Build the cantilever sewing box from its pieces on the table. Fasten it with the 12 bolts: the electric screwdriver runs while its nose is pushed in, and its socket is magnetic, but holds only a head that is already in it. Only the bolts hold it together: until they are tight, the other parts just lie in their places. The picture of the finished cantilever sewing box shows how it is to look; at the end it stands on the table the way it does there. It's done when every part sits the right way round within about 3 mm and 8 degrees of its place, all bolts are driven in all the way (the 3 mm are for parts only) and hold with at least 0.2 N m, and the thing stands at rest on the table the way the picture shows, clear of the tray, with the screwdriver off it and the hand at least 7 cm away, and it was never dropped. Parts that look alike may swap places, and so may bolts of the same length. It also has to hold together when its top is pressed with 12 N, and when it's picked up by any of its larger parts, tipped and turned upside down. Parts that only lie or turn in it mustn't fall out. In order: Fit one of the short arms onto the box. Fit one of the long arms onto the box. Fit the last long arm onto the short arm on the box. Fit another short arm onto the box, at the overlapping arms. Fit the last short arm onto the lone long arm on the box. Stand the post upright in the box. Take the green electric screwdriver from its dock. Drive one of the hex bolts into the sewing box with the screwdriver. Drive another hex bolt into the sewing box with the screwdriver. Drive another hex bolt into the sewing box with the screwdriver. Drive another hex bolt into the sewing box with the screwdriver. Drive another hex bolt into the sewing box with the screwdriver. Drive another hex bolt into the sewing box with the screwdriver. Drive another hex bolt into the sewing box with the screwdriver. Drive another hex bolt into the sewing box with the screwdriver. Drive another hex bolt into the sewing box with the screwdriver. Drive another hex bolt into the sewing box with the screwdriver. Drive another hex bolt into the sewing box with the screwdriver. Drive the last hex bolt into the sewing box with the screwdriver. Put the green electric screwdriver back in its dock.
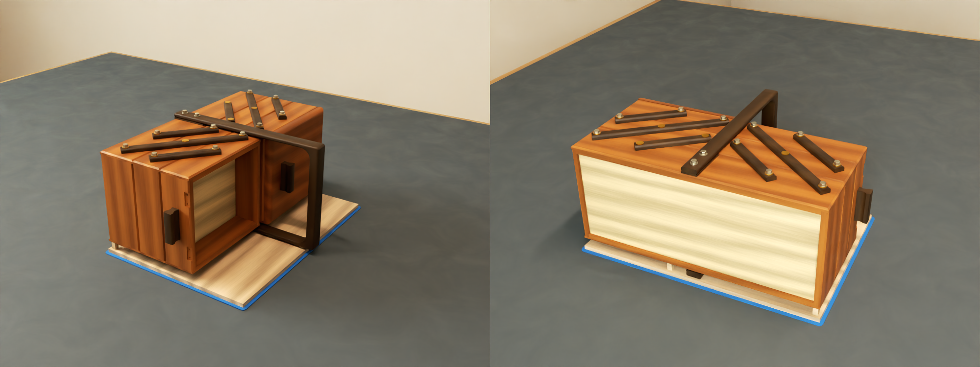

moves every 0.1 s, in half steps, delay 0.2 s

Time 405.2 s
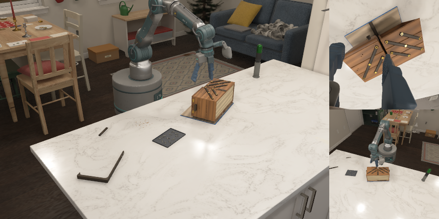C528 R554681676514599504595485526085e489592746

R396514456499516504500
R398514457499516504500
R398514457498514506500
R396516459498514506500
R398518460498516506500
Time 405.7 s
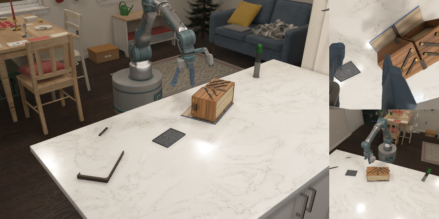C528 R528685664511599502598488514085e479590743

R396518459498516506500
R395520460498514506500
R392522458499514504500
R395520458501514506500
R395518458500514507500
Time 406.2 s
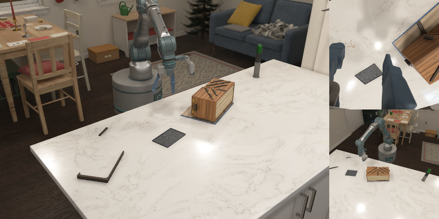C528 R502690653508600500600492501085e471591738

R398516460498514506500
R397518461498516506500
R397518461499516504500
R397522461501516506500
R397522461501514506500
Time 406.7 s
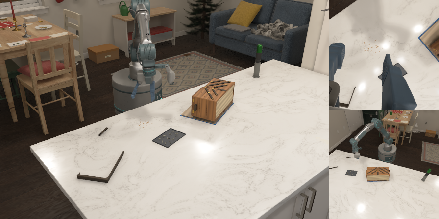C528 R476696642504600500599496488085e463595730

R396522463500514507500
R396522463498514506500
R397524461499514504500
R398528460499514504500
R401532459499514504500
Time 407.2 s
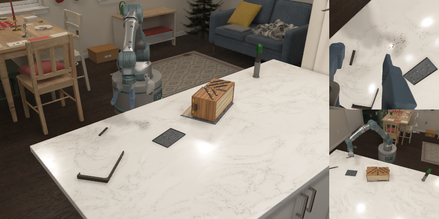C528 R450702632500600500597500476085e453603721

R402534461499512504500
R410538461499510504500
R420542466
R439544475
R465544487499500502500
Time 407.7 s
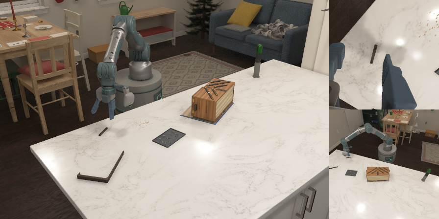C528 R426712622498600501594503467085e442616710

R485538497
R496522502
hold
hold
hold
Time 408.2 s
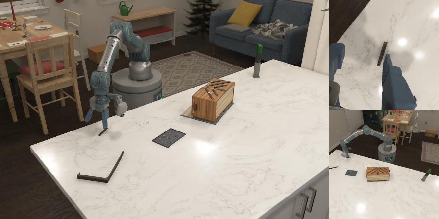C528 R421720620497600501594503467085e440621707

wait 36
R500500500
R500512500500502500500
R500522500
R500528500
R500526500
R502522501498500499500
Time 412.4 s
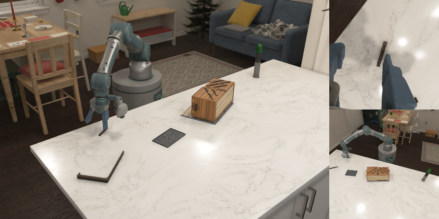C528 R422723619497600501594503466085e440623705

R496514505
R487504508
R478498509
R475496511
R472496511
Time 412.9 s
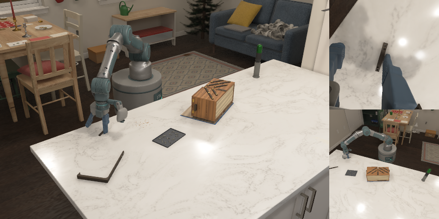C528 R420728619497600501594503466085e438624705

R472496511
R473496513
R473498513
R472496511
R472496511
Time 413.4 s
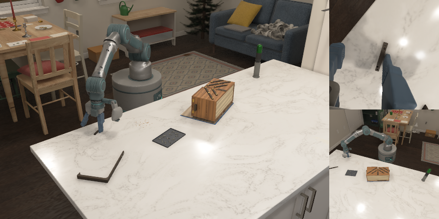C528 R414727622498600501594502466085e435623706

R473496513
R473498513
R475498511
R475498511
R475496511500496500500
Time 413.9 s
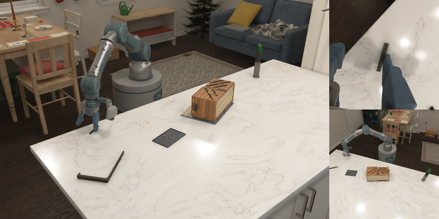C528 R407727624498600501594502466085e432623707

R477496511500484500500
R481498509500474500500
R484498508500468500500
R487498508500472500500
hold
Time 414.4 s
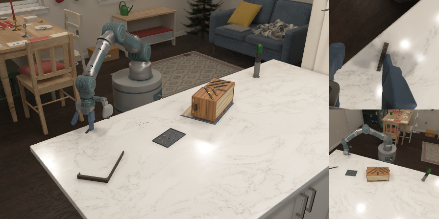C528 R402727626498600500597502478085e429623709

hold
hold
R499498502
hold
hold
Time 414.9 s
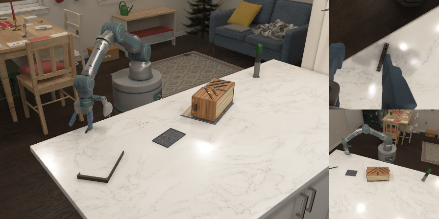C528 R400727627498600500599502487085e429622709

hold
hold
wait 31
R496496502500494500500
R493496502500484500500
R488498503500474500500
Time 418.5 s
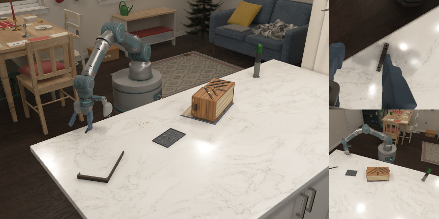C528 R400727627498600500599502488085e428622709

R485498504500468500500
R483498503500466500500
R483496503500466500500
R484498501500466500500
R483496500500466500500
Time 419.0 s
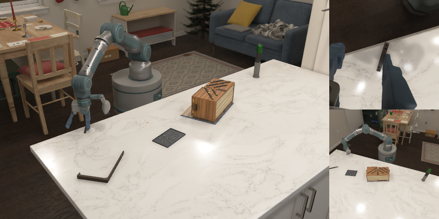C528 R396727627498600500599502515085e427623709

R484498498500468500500
R486498499500472500500
R490498500499478502500
hold
R499496502
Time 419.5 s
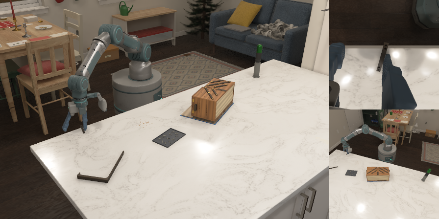C528 R393727627498600499591502540085e425625709

hold
hold
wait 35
R496498502
R490498500
R484498498
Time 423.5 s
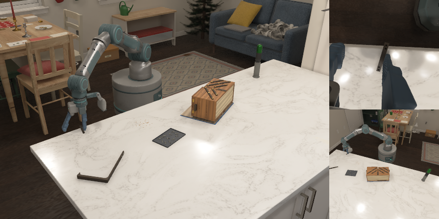C528 R392727627498600499591503541085e425625709

R481498499
R483498500
R483496500
R487496501
hold
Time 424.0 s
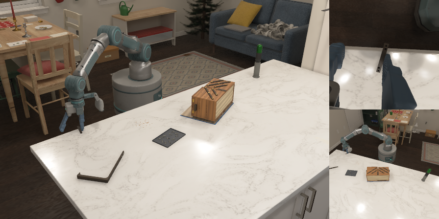C528 R389727626498600499591503541085e422627708

R499498502
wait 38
R502496501
R503496502
R509486504501500498460
R514470508502500497460
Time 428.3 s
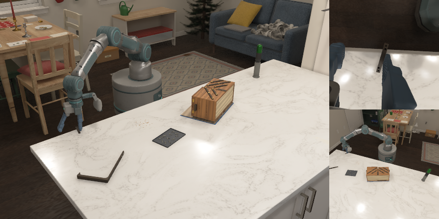C528 R387727626498600499591503541085e422627708

R527460515504498491460
R545464523509494482467
R562474531515494473500
R571480532517492470500
R568484532517494473500
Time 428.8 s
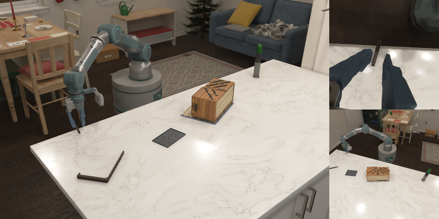C528 R394721629506600504590493543023e423624710

R556488529513494479500
R537492520508498486500
R519494511
hold
R502498501
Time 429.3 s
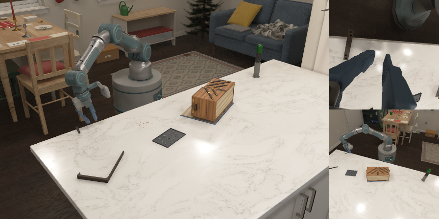C528 R408718635523596514585473545024e424624709

hold
hold
hold
B498498500
B491493500
B481485500
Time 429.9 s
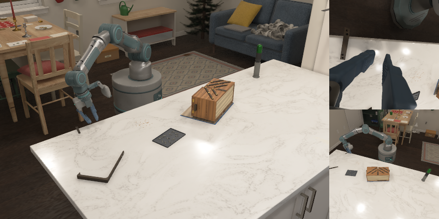C528 R408718635524596515585472545024e424624709

B470476500
B462469499
B455463499
B450459499
B446457499
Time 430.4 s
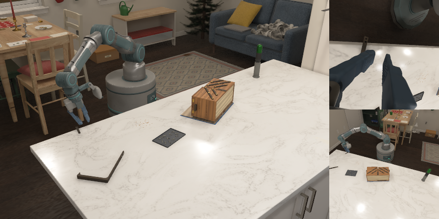C528 R392718630524596515585472545024e405624703

B446457499
B448458499
B452461499
B458466499
B466472500
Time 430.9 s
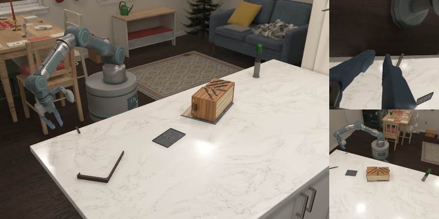C528 R359718620524596515585472544024e373624693

B475480500
B485488500
hold
hold
hold
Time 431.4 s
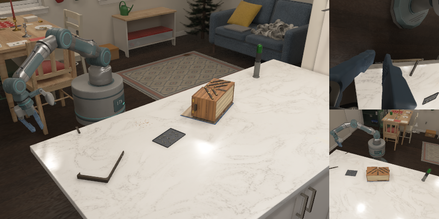C528 R342718615524596515585472544024e359624689

hold
hold
hold
hold
hold
